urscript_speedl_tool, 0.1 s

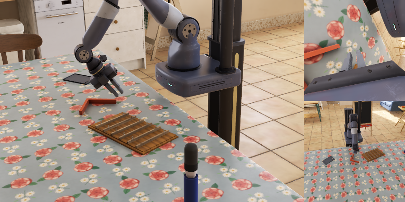R -164 707 1741, 58 81 7, 81 -58 -2, 16. Base. Camera 773, -1 40 92, 100 3 0

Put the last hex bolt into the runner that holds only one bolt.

speedl(in_tool([0.174, -0.096, -0.075, 0.04, -0.89, 0.37]), a=5)
rq_move(218)
set_base([0.000, 0.000, 0.00])
